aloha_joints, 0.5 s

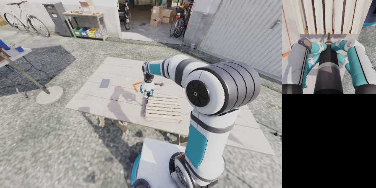R joints -31 18 106 -1 57 -101, 491 258 983, -1 -2 -100, -68 73 -1, 29, tips 0 -23 145, 21 -7 145, 13 18 144, -13 18 144, -22 -7 145. Torso joints 637. Base. Head 13 51. Camera 16 205 1577, 61 14 -78, 22 -97 0
[-0.546, 0.313, 1.846, -0.012, 0.993, -1.764, 0.18, 0.000, -0.023, 0.145, 0.021, -0.007, 0.145, 0.013, 0.018, 0.144, -0.013, 0.018, 0.144, -0.022, -0.007, 0.145, 0.637, 0.000, 0.000, 0.000, 0.224, 0.893]

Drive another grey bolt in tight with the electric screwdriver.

[-0.551, 0.306, 1.853, -0.012, 0.992, -1.759, 0.09, 0.001, 0.005, 0.126, -0.015, 0.008, 0.115, -0.007, -0.014, 0.115, 0.011, -0.011, 0.114, 0.015, 0.002, 0.115, 0.637, 0.000, 0.000, 0.000, 0.224, 0.893]
